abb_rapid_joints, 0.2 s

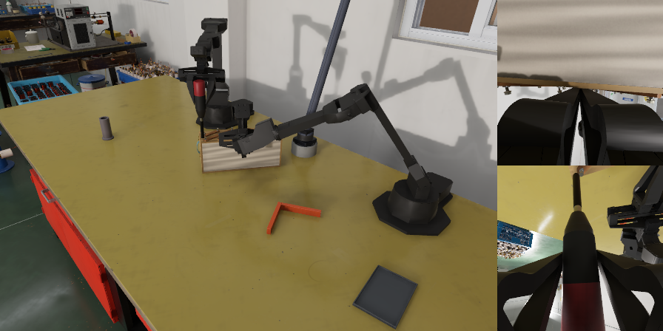R joints 46 -7 102 1 36 -1, 389 -129 270, 52 54 -66, -72 69 0, 36. L joints 49 38 77 78 71 -111, 276 -64 135, -56 -77 -31, 81 -59 -1, 0. Camera 1002 781 664, -58 -64 -50, -74 67 1
T_ROB_R: MoveAbsJ [45.9,-6.9,102.2,0.5,36.4,-0.8], vmax, fine, tool0;
T_ROB_R: g_MoveTo 36.0;
T_ROB_L: MoveAbsJ [48.8,38.2,77.5,78.4,71.5,-111.2], vmax, fine, tool0;
T_ROB_L: g_MoveTo 0.0;

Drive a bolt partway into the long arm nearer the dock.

T_ROB_R: MoveAbsJ [46.0,-7.0,101.1,0.4,37.5,-0.8], vmax, fine, tool0;
T_ROB_R: g_MoveTo 26.0;
